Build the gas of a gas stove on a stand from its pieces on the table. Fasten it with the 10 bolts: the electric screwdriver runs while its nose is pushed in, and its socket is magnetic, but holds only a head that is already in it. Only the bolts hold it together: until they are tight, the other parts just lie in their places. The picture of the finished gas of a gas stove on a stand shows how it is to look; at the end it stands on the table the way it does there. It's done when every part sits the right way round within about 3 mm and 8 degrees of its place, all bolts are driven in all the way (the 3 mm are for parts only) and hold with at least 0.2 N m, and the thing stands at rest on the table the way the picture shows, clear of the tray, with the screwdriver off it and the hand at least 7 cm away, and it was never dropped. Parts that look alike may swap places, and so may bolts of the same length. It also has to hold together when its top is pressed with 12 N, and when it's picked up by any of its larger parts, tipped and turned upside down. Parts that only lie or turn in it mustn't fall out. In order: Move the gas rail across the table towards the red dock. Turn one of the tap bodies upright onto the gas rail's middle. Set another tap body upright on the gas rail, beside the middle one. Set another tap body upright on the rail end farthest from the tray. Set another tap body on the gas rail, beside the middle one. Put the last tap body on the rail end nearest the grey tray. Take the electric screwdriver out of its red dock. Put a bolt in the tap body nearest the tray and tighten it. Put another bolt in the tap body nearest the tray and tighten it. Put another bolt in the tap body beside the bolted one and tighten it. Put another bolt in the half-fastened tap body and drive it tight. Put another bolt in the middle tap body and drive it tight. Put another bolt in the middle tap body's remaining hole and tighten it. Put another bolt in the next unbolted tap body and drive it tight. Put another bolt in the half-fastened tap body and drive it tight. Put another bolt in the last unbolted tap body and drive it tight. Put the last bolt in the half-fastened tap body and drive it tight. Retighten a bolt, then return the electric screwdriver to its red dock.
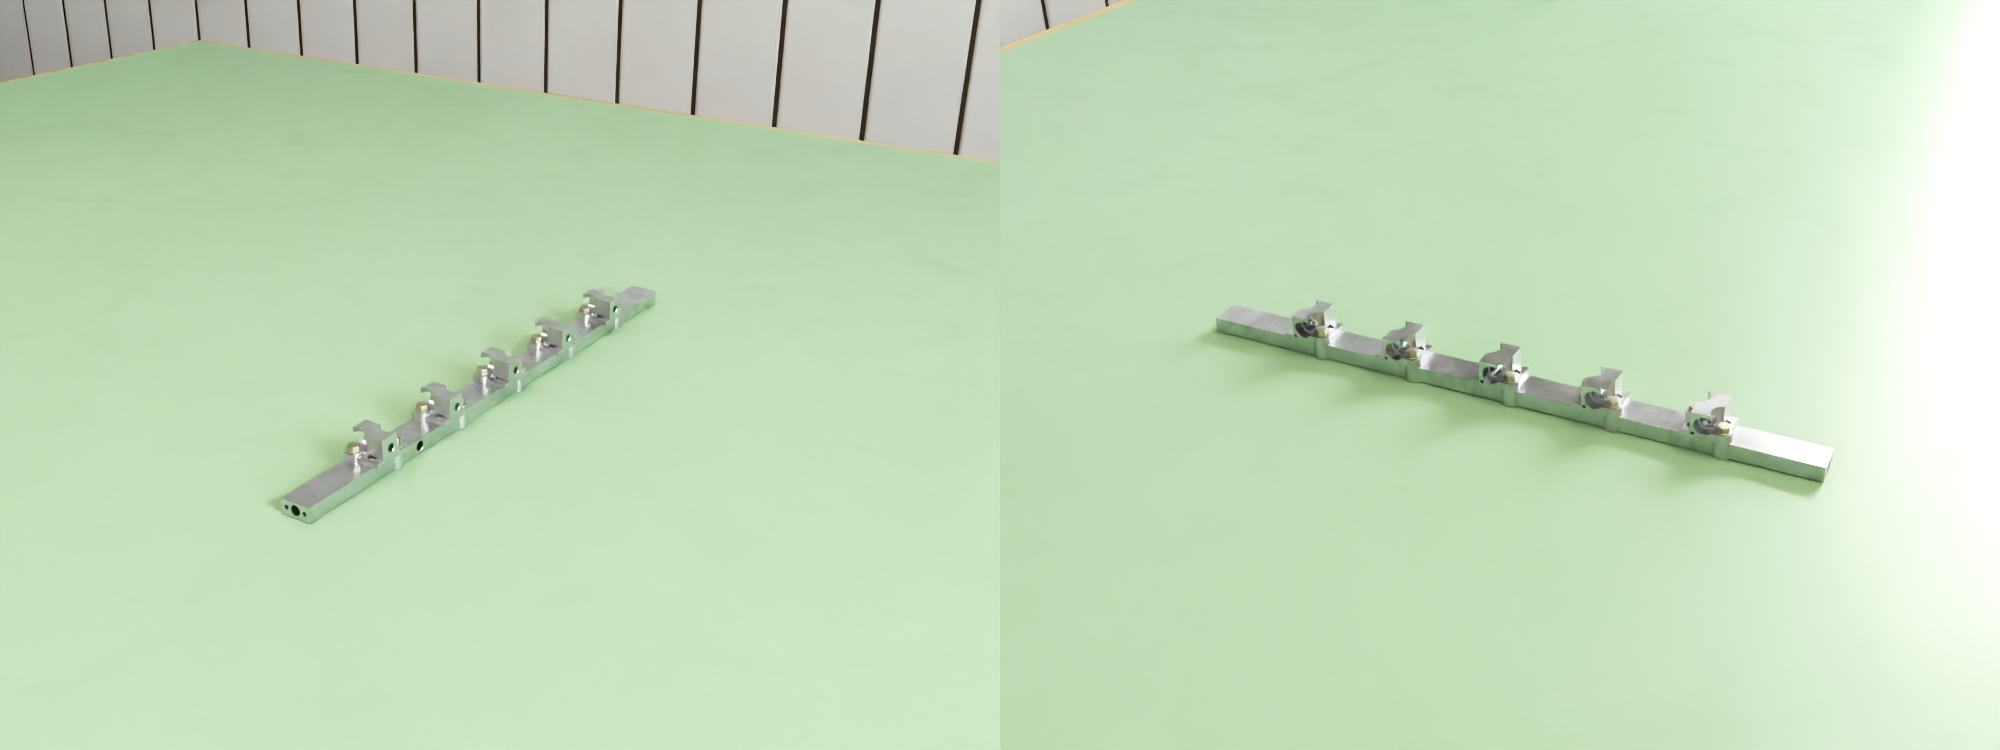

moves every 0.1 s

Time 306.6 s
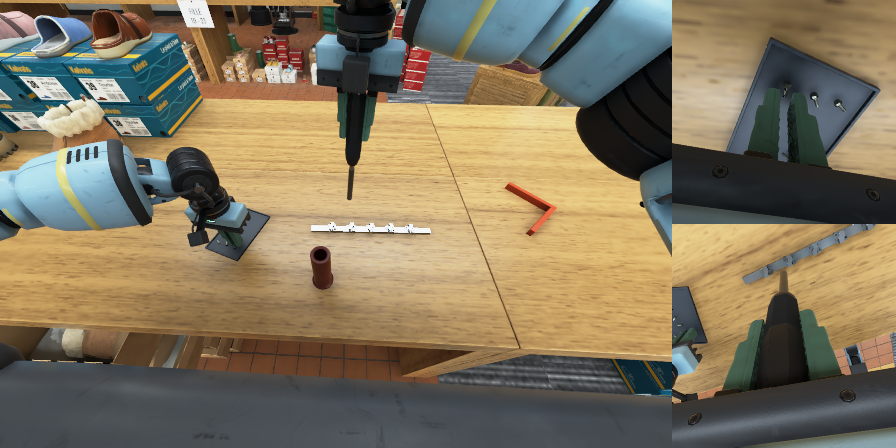C553 R509555339499600499597501478028e569520294 L439620326500600500402500519009e380547280

L500505500
hold
hold
L500500500500500500491
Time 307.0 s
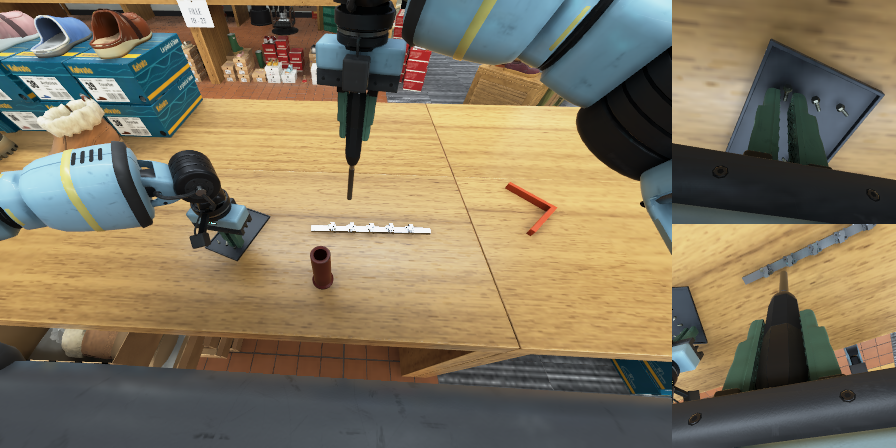C553 R509555339499600499597501478028e569520294 L439621326500600500402500518009e381546281

hold
hold
hold
hold
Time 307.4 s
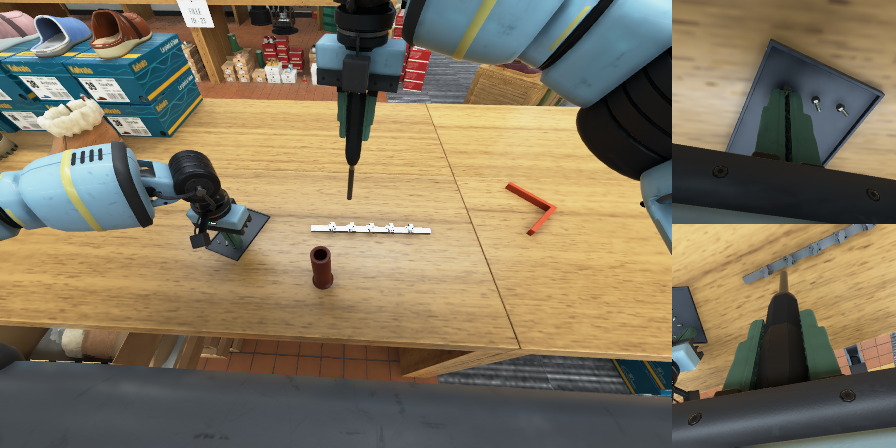C553 R509555339499600499597501478028e569520294 L439622326500600500402500518002e381546281

hold
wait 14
L500494500500499499500
L501486501500497498500
L502477501500491493500
